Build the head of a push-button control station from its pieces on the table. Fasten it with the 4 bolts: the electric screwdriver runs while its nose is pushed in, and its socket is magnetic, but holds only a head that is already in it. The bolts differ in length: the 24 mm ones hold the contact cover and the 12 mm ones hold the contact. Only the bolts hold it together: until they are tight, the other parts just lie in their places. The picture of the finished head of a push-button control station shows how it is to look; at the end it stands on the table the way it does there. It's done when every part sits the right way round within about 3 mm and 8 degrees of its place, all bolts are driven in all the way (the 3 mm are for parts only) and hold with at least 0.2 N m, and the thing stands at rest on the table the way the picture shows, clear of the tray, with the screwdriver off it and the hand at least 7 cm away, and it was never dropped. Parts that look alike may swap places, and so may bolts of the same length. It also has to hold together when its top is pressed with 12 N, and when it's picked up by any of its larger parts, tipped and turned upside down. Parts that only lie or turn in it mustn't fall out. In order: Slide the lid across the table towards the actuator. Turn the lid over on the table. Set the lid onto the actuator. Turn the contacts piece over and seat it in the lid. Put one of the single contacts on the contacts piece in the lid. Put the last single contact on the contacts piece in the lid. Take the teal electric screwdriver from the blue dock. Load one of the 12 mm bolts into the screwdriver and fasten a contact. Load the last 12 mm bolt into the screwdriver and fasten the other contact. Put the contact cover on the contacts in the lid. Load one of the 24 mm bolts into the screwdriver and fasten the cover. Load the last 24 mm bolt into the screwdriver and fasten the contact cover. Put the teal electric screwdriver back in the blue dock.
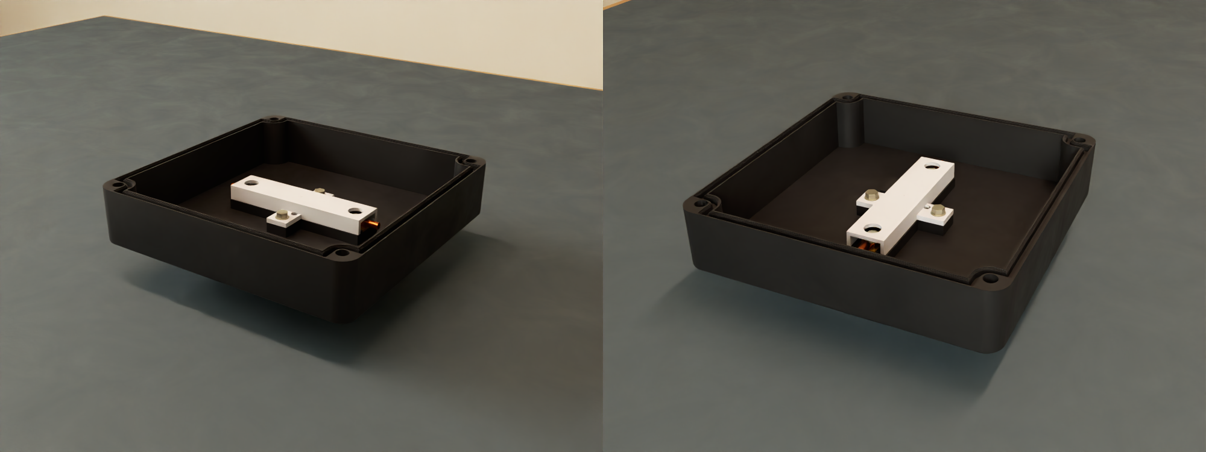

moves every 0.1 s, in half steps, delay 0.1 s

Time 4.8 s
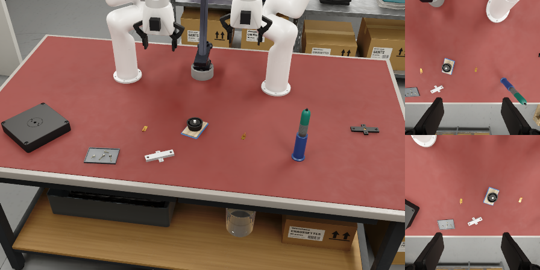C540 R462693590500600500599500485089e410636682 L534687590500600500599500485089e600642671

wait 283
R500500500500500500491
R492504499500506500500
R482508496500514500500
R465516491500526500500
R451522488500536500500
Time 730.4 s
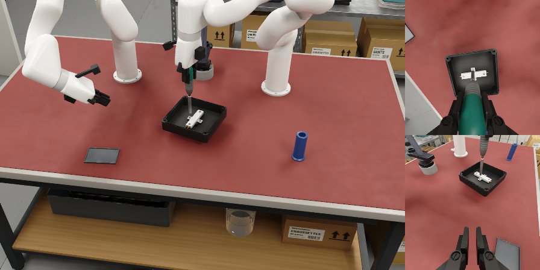C540 R412737575574564522529500404012e383648654 L487719587496600501557501582030e590647617

L524458478
L537458464
L552464455
L562472450
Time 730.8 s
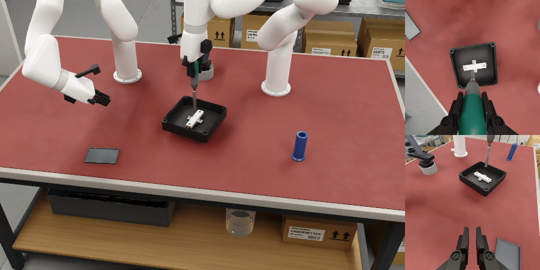C540 R412737575574564522529500404012e383648654 L493710581496600501557502582030e594647618

L567478446
L575482443
L581484444
L584486450
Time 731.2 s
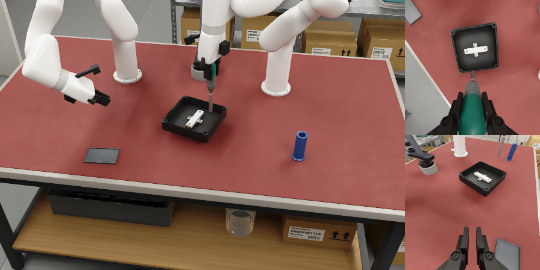C540 R412737575574564522529500404012e383648654 L508706570496600501557502582030e603650618

L580486454
L584488454
L588490456
L589492460
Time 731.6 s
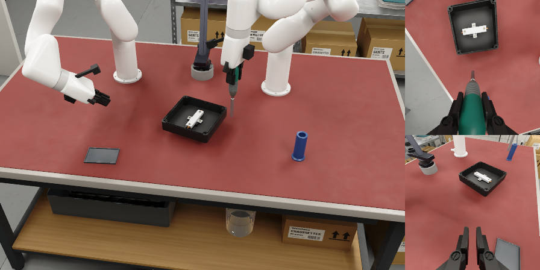C540 R412737575574564522529500404012e383648654 L527703559496600501557501582030e613654620

L585494466
L589496468
L596498469
L596500473
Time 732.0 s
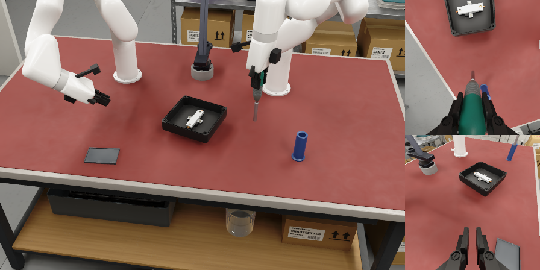C540 R412737575574564522529500404012e383648654 L546702552496600501557502582030e621658624

L594500477
L593500481
L593504485
L589508488
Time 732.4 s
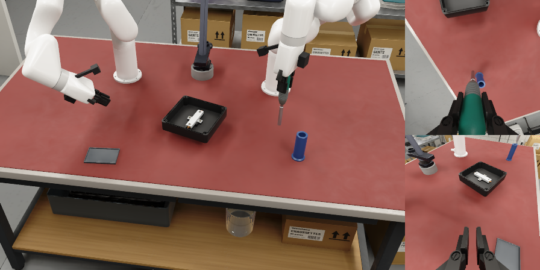C540 R412737575574564522529500404012e383648654 L564703548496600501557501582030e629662629

L575512491
L558512495
L544514496
L524512498
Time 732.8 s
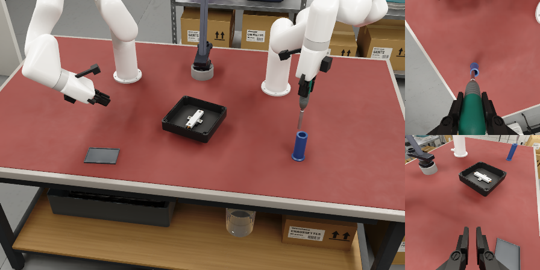C540 R412737575574564522529500404012e383648654 L581705545496600501557501582030e634666634

L510508499
L502502500500500500500
hold
hold
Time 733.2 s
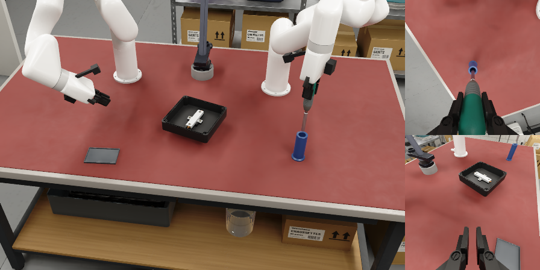C540 R412737575574564522529500404012e383648654 L584707545496600501557501582030e635667635

hold
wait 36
L500506500
L500514500
L500530500
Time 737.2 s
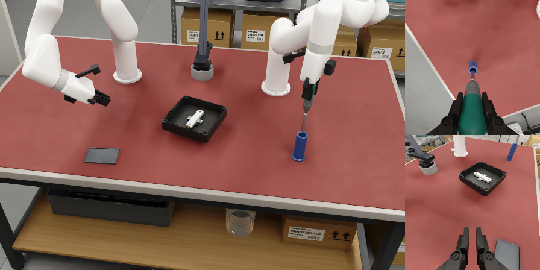C540 R412737575574564522529500404012e383648654 L584708545496600501557501582030e635667635

L500542498
L502556498
L502566500
L500570502
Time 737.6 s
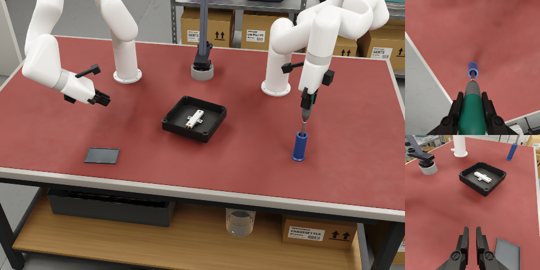C540 R412737575574564522529500404012e383648654 L584719545496600501557501582030e637670635

L498564500
L500554500
L500544500e510520497
L502532500
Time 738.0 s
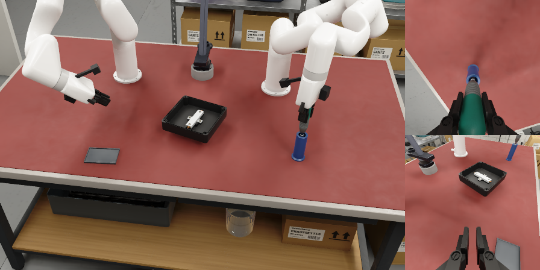C540 R412737575574564522529500404012e383648654 L584732545497600501557501582030e640674635

L500520500
L498510500
L500508502
hold
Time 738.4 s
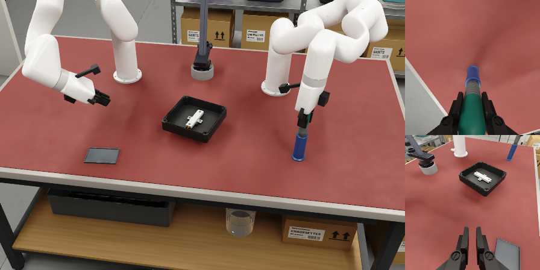C540 R412737575574564522529500404012e383648654 L584737545497600501556501583030e641676635

L498502500500500500522
hold
hold
hold
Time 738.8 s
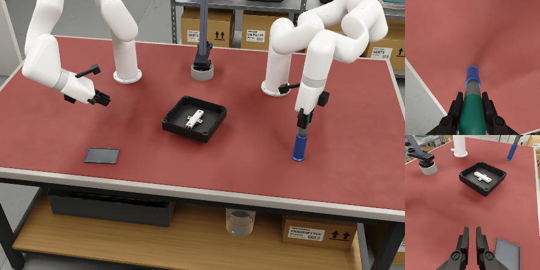C540 R412737575574564522529500404012e383648654 L584737545497600501556501583036e641676635

hold
hold
hold
L500492500
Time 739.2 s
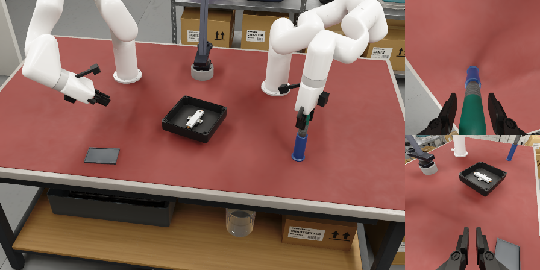C540 R412737575574564522529500404012e383648654 L584737545497600501556501583052e641676635

L500480500
L502460500
L502444500
L500432498
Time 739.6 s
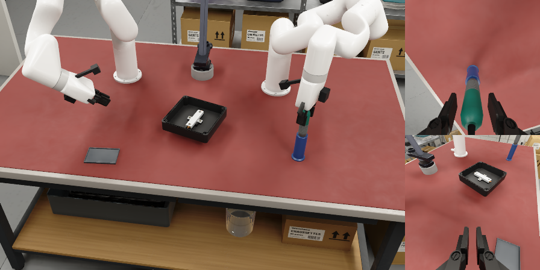C540 R412737575574564522529500404012e383648654 L584731545496600501557501582052e640675635

L498434500
L500448500
L500462498
L500484500
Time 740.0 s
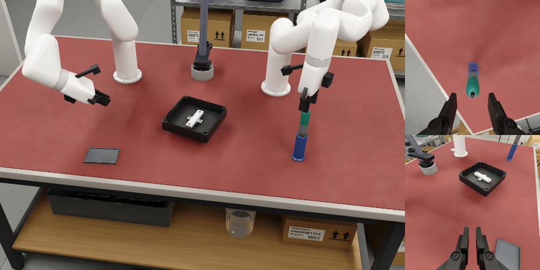C540 R412737575574564522529500404012e383648654 L584719545496600500556502583052e638670636

hold
hold
L500500500
hold
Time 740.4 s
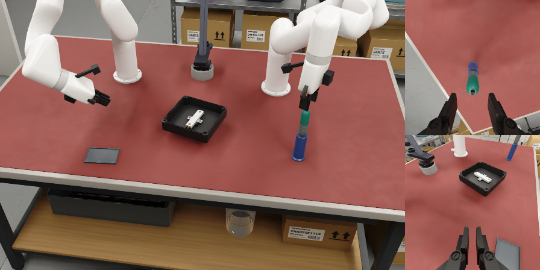C540 R412737575574564522529500404012e383648654 L584717545497600501557501582052e637670635

hold
hold
hold
hold
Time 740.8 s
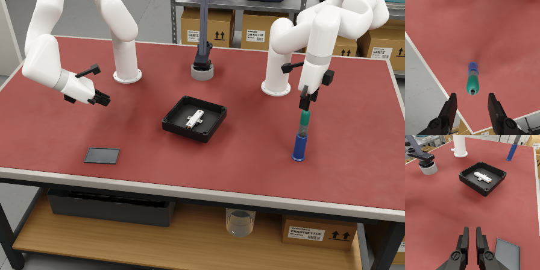C540 R412737575574564522529500404012e383648654 L584717545497600501556501583052e637669635

hold
hold
hold
hold
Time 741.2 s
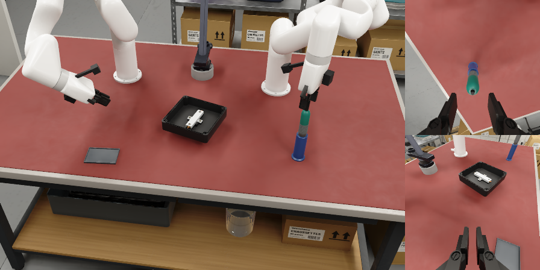C540 R412737575574564522529500404012e383648654 L584717545497600501556501583052e637669635

done
